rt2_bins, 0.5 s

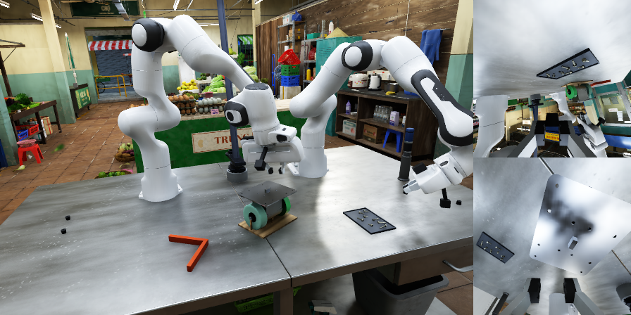R 436 24 192, -1 21 -98, -69 -71 -15, 27. L 559 442 112, -43 -68 -59, 76 -63 17, 15. Camera 1300 -319 541, -92 23 -31, 25 97 -5

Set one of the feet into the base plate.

0 132 148 137 164 103 185 168 111 92 153 62 117 102 255
